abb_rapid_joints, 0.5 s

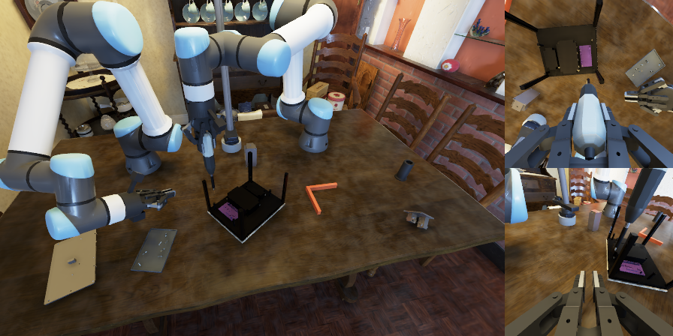R joints -18 16 115 69 60 6, 403 -263 892, -58 71 -41, 73 67 13, 10. L joints 47 15 81 96 89 -103, 374 -110 1054, 0 -1 -100, 50 -86 1, 32. Camera 957 -88 1446, -74 15 -66, 20 98 0
T_ROB_R: MoveAbsJ [-17.9,15.8,114.6,69.0,60.3,6.4], vmax, fine, tool0;
T_ROB_R: g_MoveTo 10.0;
T_ROB_L: MoveAbsJ [46.5,14.9,81.0,96.3,89.4,-103.3], vmax, fine, tool0;
T_ROB_L: g_MoveTo 32.5;

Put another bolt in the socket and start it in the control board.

T_ROB_R: MoveAbsJ [-13.0,12.4,114.8,84.6,67.3,8.0], vmax, fine, tool0;
T_ROB_L: MoveAbsJ [43.2,12.6,90.7,103.8,89.8,-106.6], vmax, fine, tool0;
T_ROB_L: g_MoveTo 22.5;
